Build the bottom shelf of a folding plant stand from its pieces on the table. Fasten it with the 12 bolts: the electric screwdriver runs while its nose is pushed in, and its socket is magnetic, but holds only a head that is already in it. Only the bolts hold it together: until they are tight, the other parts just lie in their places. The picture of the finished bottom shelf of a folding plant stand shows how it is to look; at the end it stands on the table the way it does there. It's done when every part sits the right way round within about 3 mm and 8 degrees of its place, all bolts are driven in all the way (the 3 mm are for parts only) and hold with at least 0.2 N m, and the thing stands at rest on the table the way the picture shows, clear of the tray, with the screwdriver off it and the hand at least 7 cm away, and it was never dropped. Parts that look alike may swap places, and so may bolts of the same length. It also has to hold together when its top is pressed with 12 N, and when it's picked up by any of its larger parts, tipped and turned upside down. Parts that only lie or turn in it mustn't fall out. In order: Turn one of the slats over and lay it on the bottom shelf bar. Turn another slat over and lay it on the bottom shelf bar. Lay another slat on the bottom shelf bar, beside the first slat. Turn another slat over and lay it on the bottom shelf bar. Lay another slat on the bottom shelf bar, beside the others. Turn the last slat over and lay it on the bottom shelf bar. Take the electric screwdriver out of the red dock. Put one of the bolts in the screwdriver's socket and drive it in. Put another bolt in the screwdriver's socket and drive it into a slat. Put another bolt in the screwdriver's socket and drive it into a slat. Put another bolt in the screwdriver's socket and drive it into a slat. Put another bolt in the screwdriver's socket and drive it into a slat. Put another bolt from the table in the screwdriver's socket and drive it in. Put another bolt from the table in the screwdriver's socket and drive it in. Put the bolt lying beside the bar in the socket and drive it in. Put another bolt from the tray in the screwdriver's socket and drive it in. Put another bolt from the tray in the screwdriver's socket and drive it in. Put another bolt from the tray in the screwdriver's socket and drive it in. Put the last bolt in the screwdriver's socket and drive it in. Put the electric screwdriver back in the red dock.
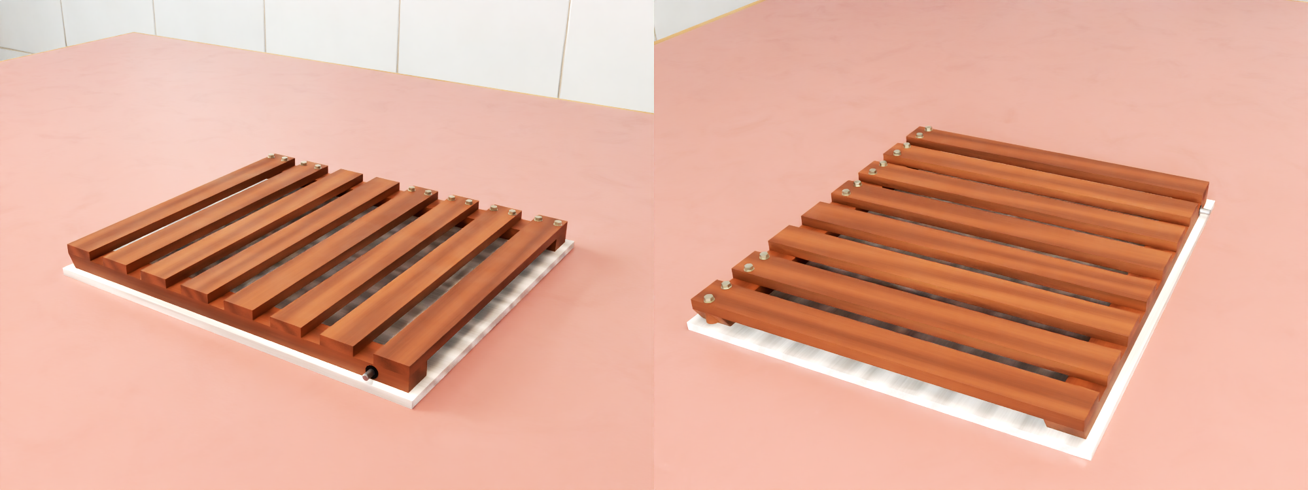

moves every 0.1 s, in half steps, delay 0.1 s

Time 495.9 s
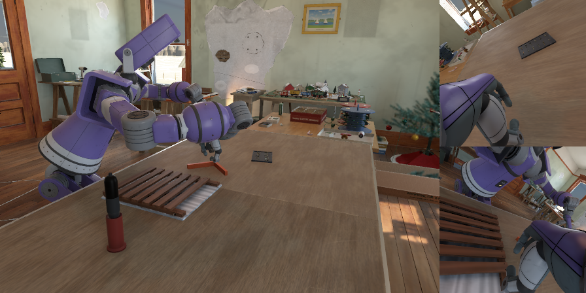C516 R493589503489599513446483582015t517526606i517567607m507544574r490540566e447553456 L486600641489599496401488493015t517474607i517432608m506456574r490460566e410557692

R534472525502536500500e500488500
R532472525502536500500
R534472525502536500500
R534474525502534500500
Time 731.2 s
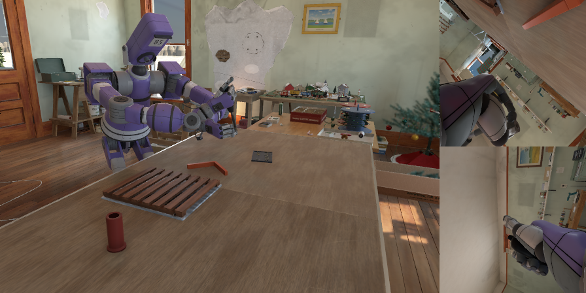C516 R511531568539442571580484443000t568594579i521535577m505530566r489531565e401558556 L519578568598488517481482596000t518460606i519449608m507455563r490457556e502568646

hold
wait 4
L498498500502504500500
L496496500502508500500
L498496498
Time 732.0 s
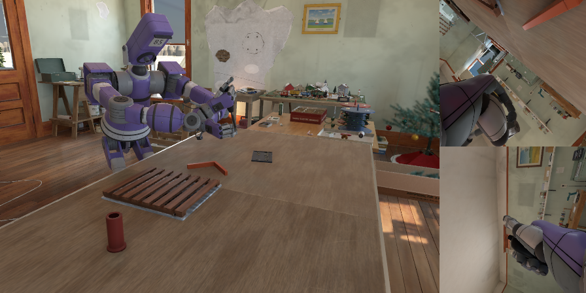C516 R511531568539442571580484443000t568594579i521535577m505530566r489531565e401558556 L519578568598488516482481597000t518460606i519448608m507455563r490457556e502568647

L500498496
L502498494
L504498494
L506498498500498500500
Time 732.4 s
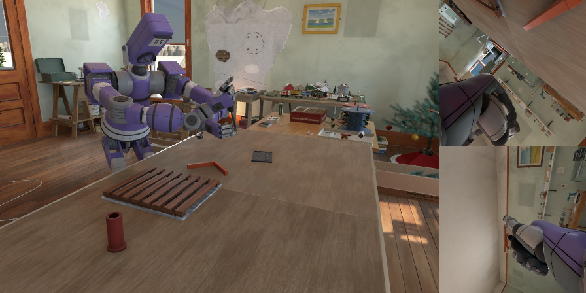C516 R511531568539442571580484443000t568594579i521535577m505530566r489531565e401558555 L519578567598488514484481597000t518460606i519449608m507455563r490457556e502568647

L506498502
L502496504
L497496508500498500500
L495498508
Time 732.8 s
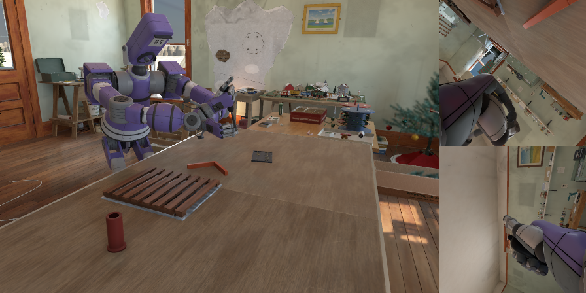C516 R511531568539442572580483443000t568594579i521535578m505530566r489531566e401558556 L520578567598488515483481597000t518460606i519449608m507455563r490457556e503568647

L494498506
L494500502
L492500497498498500500
L494500496
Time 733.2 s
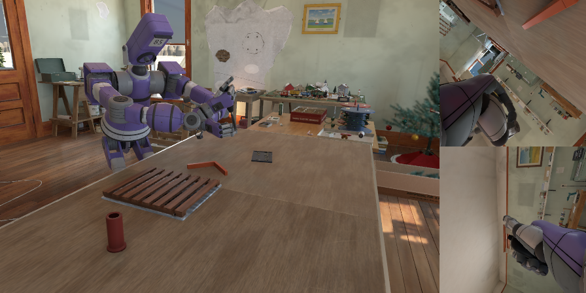C516 R511531568539442571580484443000t568594579i521535578m505530566r489531565e401558555 L519578568598488515482481597000t518460606i519449608m507455563r490457556e503568648

Rr500501498 L499500492
L503500492
L504498496500498500500
L504498500
